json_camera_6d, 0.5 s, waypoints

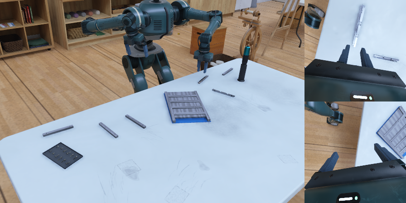R -84 -277 1641, 19 78 60, 85 18 -50, 110. L 316 -199 1804, -2 87 50, 83 29 -47, 33. Base. Camera 1575, 3 -86 -50
{"right": {"position": [-0.084, -0.277, 1.641], "rotation": [0.494, -0.606, 0.623, 0.848, 0.176, -0.500], "gripper": 0.110}, "left": {"position": [0.316, -0.199, 1.804], "rotation": [0.554, -0.404, 0.728, 0.832, 0.290, -0.473], "gripper": 0.033}, "base": [0.000, 0.000, 0.000]}

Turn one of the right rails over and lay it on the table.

{"right": {"position": [0.038, -0.216, 1.700], "rotation": [0.736, -0.326, 0.594, 0.677, 0.384, -0.628], "gripper": 0.110}, "left": {"position": [0.319, -0.199, 1.810], "rotation": [0.555, -0.404, 0.727, 0.832, 0.290, -0.474], "gripper": 0.033}, "base": [0.000, 0.000, 0.000]}
